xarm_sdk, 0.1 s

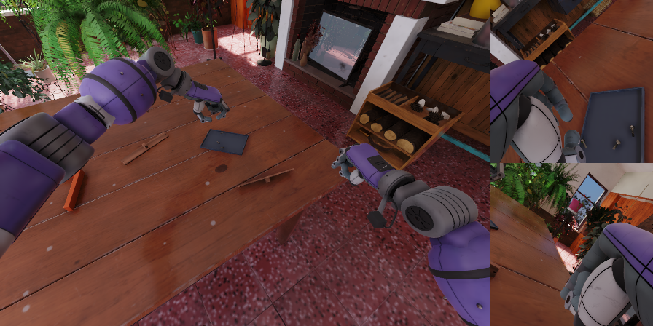R 551 -148 76, 48 27 -84, 73 42 54, 0, tips 21 44 81, 17 48 125, 7 44 75, -10 40 66. L 655 226 82, 5 -7 -100, -54 84 -9, 5, tips 17 -33 107, 18 -62 108, 6 -44 74, -10 -40 66. Base. Head 13 50. Camera 181 17 475, 63 14 -77, 22 -97 0
right.set_servo_cartesian([551.0, -147.9, 76.5, 147.0, 0.2, 119.6])
right.set_gripper_position(0)
right.move_thumb(20.7, 44.2, 80.6)
right.move_index(17.2, 47.8, 124.5)
right.move_middle(6.6, 43.6, 74.5)
right.move_ring(-9.9, 39.9, 65.7)
left.set_servo_cartesian([655.0, 226.5, 82.0, -175.1, 0.5, -147.3])
left.set_gripper_position(42)
left.move_thumb(17.3, -32.9, 106.7)
left.move_index(18.3, -61.6, 108.2)
left.move_middle(6.4, -43.7, 74.0)
left.move_ring(-10.0, -40.1, 66.2)
base.move(0.0, 0.0, 0.0)
head.move(12.9, 50.1)

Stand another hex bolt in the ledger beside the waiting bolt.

right.set_servo_cartesian([550.9, -147.9, 76.5, 147.0, 0.2, 119.5])
right.move_thumb(20.7, 44.4, 80.7)
right.move_index(17.2, 47.5, 124.6)
right.move_middle(6.6, 43.7, 73.7)
left.set_servo_cartesian([653.2, 226.9, 69.9, -175.1, 0.4, -147.3])
left.set_gripper_position(43)
left.move_thumb(17.4, -33.3, 106.7)
left.move_middle(6.3, -43.8, 74.1)
left.move_ring(-10.0, -40.1, 66.3)
head.move(12.8, 50.1)
